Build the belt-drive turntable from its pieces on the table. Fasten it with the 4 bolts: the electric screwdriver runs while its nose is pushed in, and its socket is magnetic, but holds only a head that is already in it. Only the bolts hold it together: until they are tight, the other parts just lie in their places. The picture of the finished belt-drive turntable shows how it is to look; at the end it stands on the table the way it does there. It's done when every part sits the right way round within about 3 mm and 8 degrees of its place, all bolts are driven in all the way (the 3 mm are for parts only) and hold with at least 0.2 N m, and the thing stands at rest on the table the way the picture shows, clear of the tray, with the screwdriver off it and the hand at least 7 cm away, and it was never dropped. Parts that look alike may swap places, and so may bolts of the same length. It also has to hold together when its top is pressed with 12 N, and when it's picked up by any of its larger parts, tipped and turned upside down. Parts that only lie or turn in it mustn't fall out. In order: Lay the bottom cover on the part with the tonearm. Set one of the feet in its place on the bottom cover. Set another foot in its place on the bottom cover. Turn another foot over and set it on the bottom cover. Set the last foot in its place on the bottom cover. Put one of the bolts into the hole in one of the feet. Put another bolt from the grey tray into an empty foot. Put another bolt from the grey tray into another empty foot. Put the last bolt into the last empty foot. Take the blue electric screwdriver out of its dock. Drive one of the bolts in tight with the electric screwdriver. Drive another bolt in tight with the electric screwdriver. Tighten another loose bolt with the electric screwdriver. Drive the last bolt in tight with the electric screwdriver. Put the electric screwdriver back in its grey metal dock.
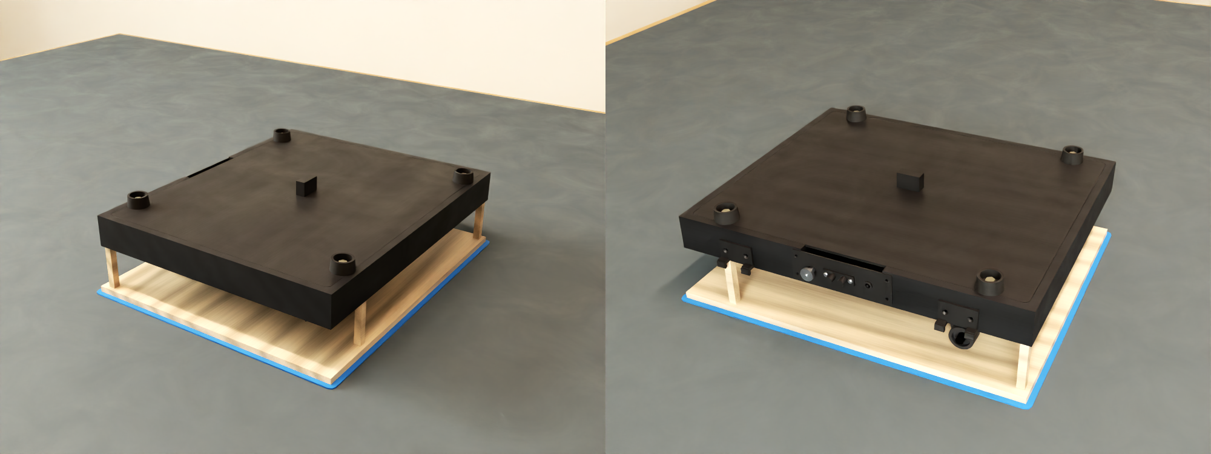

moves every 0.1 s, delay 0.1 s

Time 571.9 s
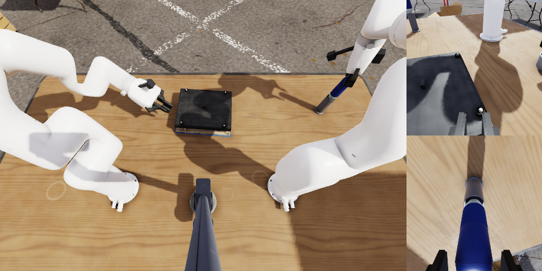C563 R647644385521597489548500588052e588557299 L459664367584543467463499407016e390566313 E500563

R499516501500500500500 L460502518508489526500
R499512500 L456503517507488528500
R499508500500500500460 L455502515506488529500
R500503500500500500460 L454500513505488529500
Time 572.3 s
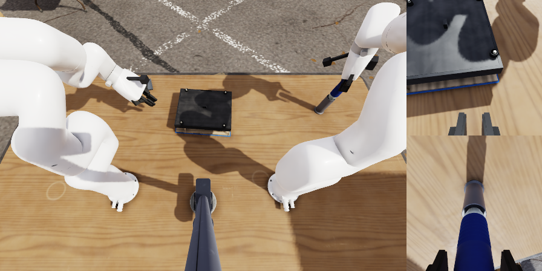C563 R646650385521597489548500588052e588558302 L442664375563576487480499402016e426558299 E500563

R500501500500500500460 L454498512504488529500
R500500500500500500460 L454497508503489528500e546518488
R500500500500500500460 L454497505501489528500
L458498503500490525500e535520497
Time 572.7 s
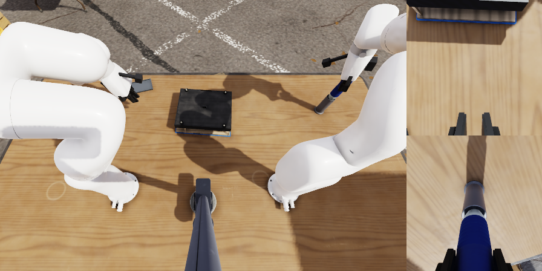C563 R646651385521597489548500588037e587558302 L421663379528596499498500400016e449564292 E500563

L465499501500492520500
L477499499500495514500
L487499499500497508500
L495500499
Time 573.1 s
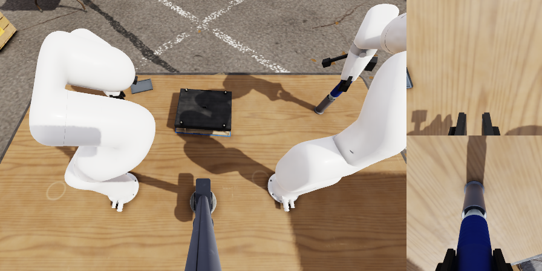C563 R646651385521597489548500588037e587558302 L409663379502600501509501400016e460571291 E500563

hold
L500500500500500501500
hold
hold
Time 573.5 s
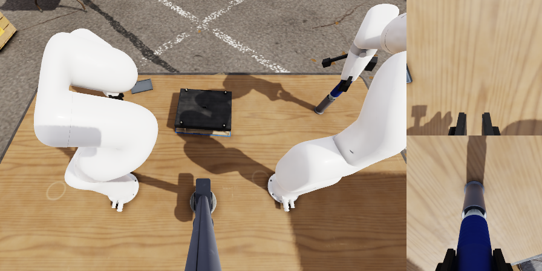C563 R646651385521597489548500588037e587558302 L408663379500600501510501400016e461571291 E500563

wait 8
R500498500
R499494500
R499487499500500499500
R499479500
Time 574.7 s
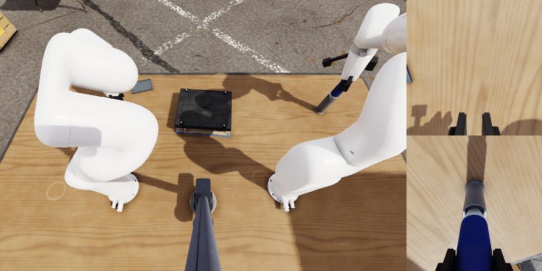C563 R646650385521597488548500588037e588558301 L408663379500600501510501400016e461572291 E500563

R499472501500500499500
R499469501499500499500
R500466502499500499500
R500464502
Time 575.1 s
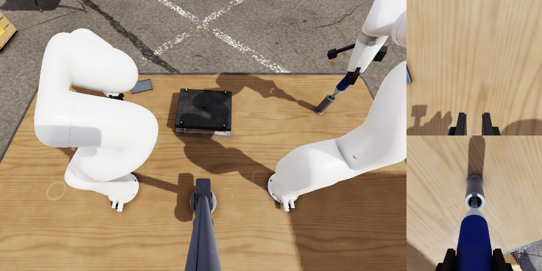C563 R646638385523597488548500588037e588557298 L408663379500600501510501400016e461572291 E500563

R498462501
R496464500
R489468501500499500500
R481477502500497500500
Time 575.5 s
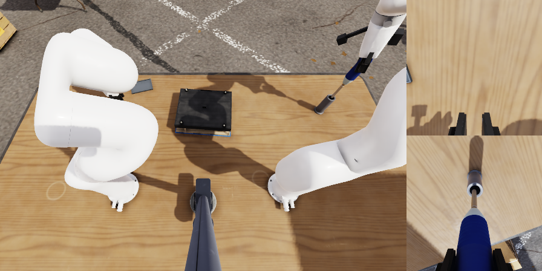C563 R645623385523597488548500588037e588557295 L408663379500600501510501400016e461572291 E500563

R469488504500495499500
R460495506500495499500
R453501507499494500500
R450502507499493500500
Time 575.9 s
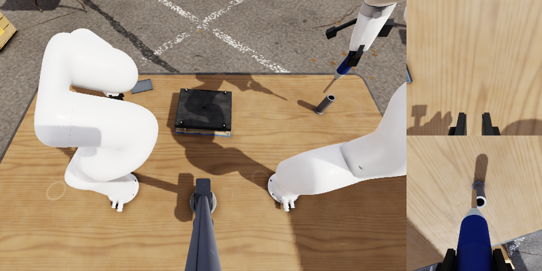C563 R630619387524596490542499591037e588557291 L408663379500600501510501400016e461572291 E500563

R450502507500494501500
R451503507500494501500
R450504507500493500500
R448504507500493500500
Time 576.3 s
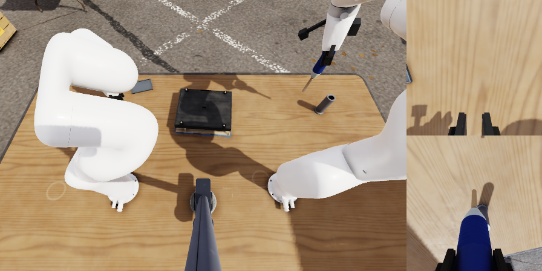C563 R609621390525597492533500595037e587557289 L408663379500600501510501400016e461572291 E500563

R447504507500493500500
R448504506500493500500
R449503506500493500500
R451501505500493500500
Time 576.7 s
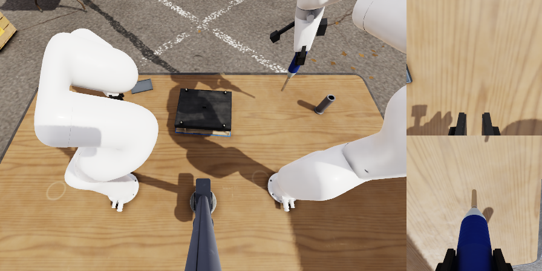C563 R586623393526596494522500597037e585557291 L408663379500600501510501400016e461572291 E500563

R450501505500493501500
R451503505500494501500
R450505506500494500500
R450503507500493500500
